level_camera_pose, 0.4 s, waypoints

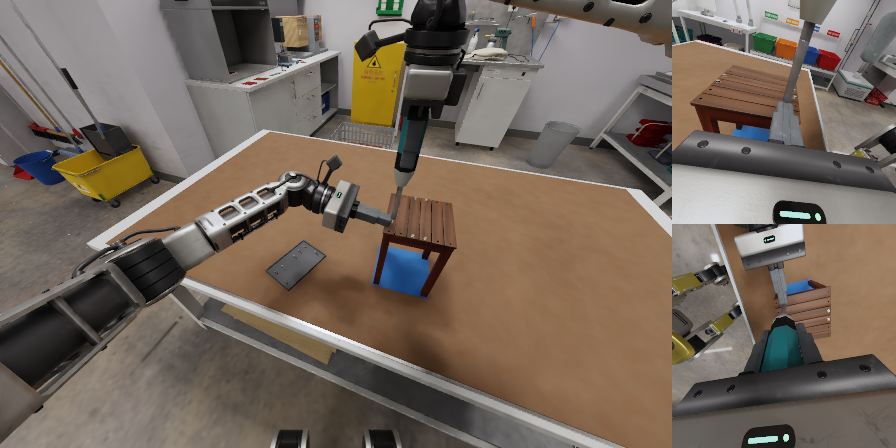R 117 168 337, 1 100 1, 27 -1 96, 34. L 103 319 343, 94 17 -29, -30 1 -95, 0. Base. Head 0 44. Camera 531, 0 70 72, 100 0 0
R529542334501600501527499596034 L526580336594517471470501405000 B500500500 E500500

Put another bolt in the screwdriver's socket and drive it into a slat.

R529542334501600500527499596001
